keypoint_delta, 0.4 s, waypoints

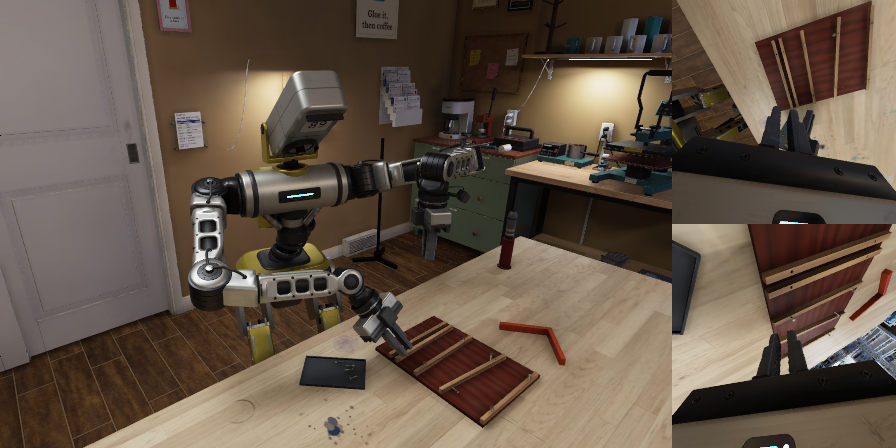R 158 606 786, 63 76 -13, 62 -39 68, 11. L 222 422 902, 0 100 0, 16 0 -99, 11. Base. Camera 679, 0 36 93, 100 0 0

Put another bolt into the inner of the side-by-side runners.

R447502466488515558506495519 L500500500 B500500500
